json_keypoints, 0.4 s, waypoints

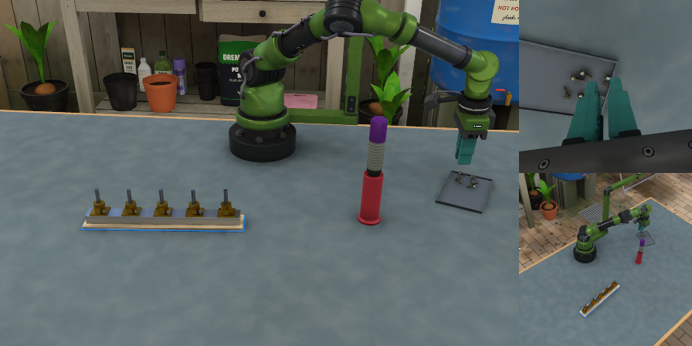R 110 466 55, -10 2 -100, -99 -6 10, 12. Camera 1293 145 668, -86 -10 -50, -11 99 -1
{"arm": {"points": [121.4, 464.3, 174.8, 125.9, 467.4, 53.8, 93.8, 465.5, 56.9]}}

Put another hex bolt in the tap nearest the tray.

{"arm": {"points": [145.5, 456.8, 190.0, 149.0, 468.5, 69.5, 122.6, 450.2, 71.3]}}
